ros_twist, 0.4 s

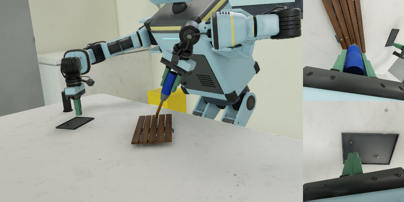R 599 -185 38, -2 2 -100, 76 65 0, 2. L 453 258 177, 15 -44 -89, 29 -84 47, 36. Base. Camera 1299 1245 453, -59 -77 -24, -78 63 -8

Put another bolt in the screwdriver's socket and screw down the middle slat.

right_twist: {linear: {x: -0.024, y: 0.053, z: 0.079}, angular: {x: 0.17, y: 0.18, z: -1.45}}
right_gripper: {position: 0.000}
left_twist: {linear: {x: 0.027, y: -0.190, z: 0.057}, angular: {x: -0.42, y: -0.14, z: 0.01}}
left_gripper: {position: 0.000}
cmd_vel: {linear: {x: 0.000, y: 0.000}, angular: {z: 0.000}}
